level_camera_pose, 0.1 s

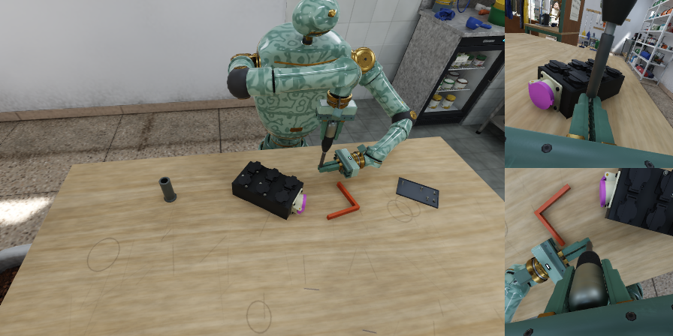R 257 537 668, 0 100 -4, -100 1 5, 34. L 265 695 669, -97 9 -21, -21 0 98, 4. Base. Camera 797, 0 72 69, 100 -1 0
R564634417500600496400501505034 L566674417403509479479500598004 B500500500

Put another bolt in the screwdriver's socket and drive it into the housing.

R564635417500600496400500505024 L566673417403509479479500598004
